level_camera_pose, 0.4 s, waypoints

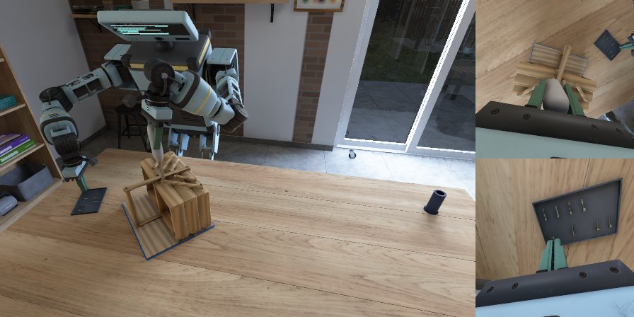R -638 675 827, 0 100 0, 15 0 -99, 2. L -257 384 685, -20 97 -15, -61 0 80, 33. Base. Camera 1468, 0 54 84, 100 0 0
R341669457500600500515500401002 L436596421480597485439500580033 B500500500

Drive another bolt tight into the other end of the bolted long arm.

R341669457500600500515500401004 L436596422480597484439500580000
